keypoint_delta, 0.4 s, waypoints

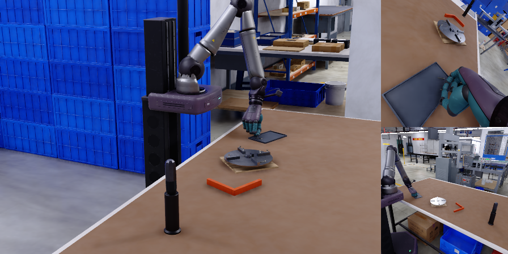R 284 677 2103, 13 99 3, -46 8 -88, 0, tips 17 39 106, 19 52 108, 6 43 71, -10 40 63, -21 39 57. Base. Camera 682, 0 29 96, 100 1 0

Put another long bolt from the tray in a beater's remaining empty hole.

R500482500t501501500i499500500m500500499r500501499l500500500 B500501500
